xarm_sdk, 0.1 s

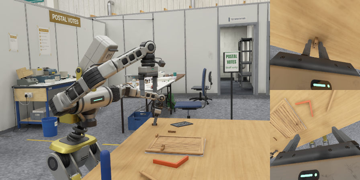R 463 -37 362, 0 0 -100, 0 -100 0, 110. L 102 669 17, -23 -12 -97, 46 -89 0, 25. Base. Camera 1131 -1208 529, -53 84 -12, 85 53 -4
right.set_servo_cartesian([463.2, -37.0, 362.5, 179.8, 0.1, 0.1])
right.set_gripper_position(850)
left.set_servo_cartesian([101.5, 668.6, 16.5, 180.0, 15.2, 27.2])
left.set_gripper_position(190)
base.move(0.0, 0.0, 0.0)

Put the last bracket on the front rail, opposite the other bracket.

left.set_servo_cartesian([101.3, 668.6, 16.7, 180.0, 15.2, 27.2])
left.set_gripper_position(0)
base.move(0.0, 0.1, 0.0)
